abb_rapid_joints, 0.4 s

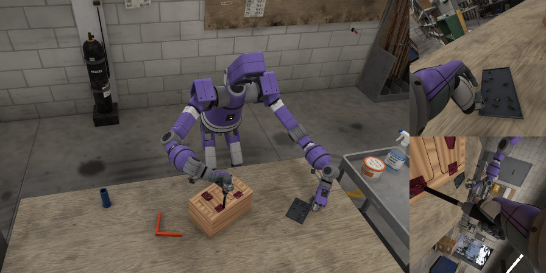R joints 83 47 -36 76 111 -58 -132, 677 -213 302, 89 30 -35, -35 93 -8, 0, tips 65 96 78, 21 30 73, 6 27 61, -11 24 59. L joints 78 26 -23 40 69 -64 -36, 652 261 36, -11 -25 -96, -90 44 -1, 7, tips 18 -31 106, 18 -63 108, 7 -44 74, -10 -40 66. Torso joints 418. Base. Camera 1488 -604 1386, -73 22 -64, 27 96 3
T_ROB_R: MoveAbsJ [83.4,46.7,-36.5,76.3,111.0,-57.7,-132.2], vmax, fine, tool0;
T_ROB_R: g_MoveTo 0.0;
T_ROB_R: Set_thumb [64.8,95.9,78.3];
T_ROB_R: Set_index [21.0,29.8,72.7];
T_ROB_R: Set_middle [6.1,27.1,60.6];
T_ROB_R: Set_ring [-11.2,24.2,58.9];
T_ROB_L: MoveAbsJ [77.6,26.2,-22.8,39.8,68.9,-64.2,-36.4], vmax, fine, tool0;
T_ROB_L: g_MoveTo 7.1;
T_ROB_L: Set_thumb [17.9,-31.1,105.9];
T_ROB_L: Set_index [17.8,-63.0,107.5];
T_ROB_L: Set_middle [6.6,-43.5,74.0];
T_ROB_L: Set_ring [-9.7,-40.3,66.1];
Set_torso [417.7];
Set_base [0.0,0.0,0.0];

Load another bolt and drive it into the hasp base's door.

T_ROB_R: MoveAbsJ [83.1,47.1,-36.4,77.1,110.8,-57.5,-131.8], vmax, fine, tool0;
T_ROB_R: Set_thumb [64.6,95.2,80.2];
T_ROB_R: Set_index [21.1,29.6,67.2];
T_ROB_R: Set_middle [5.5,30.4,59.4];
T_ROB_R: Set_ring [-11.3,27.0,52.8];
T_ROB_L: MoveAbsJ [77.5,26.2,-22.8,39.8,68.9,-64.2,-36.4], vmax, fine, tool0;
T_ROB_L: g_MoveTo 7.5;
T_ROB_L: Set_thumb [18.1,-30.8,106.7];
T_ROB_L: Set_index [18.4,-62.5,107.5];
T_ROB_L: Set_middle [6.6,-43.6,73.7];
T_ROB_L: Set_ring [-9.7,-40.3,65.6];
Set_base [-0.2,0.0,0.0];
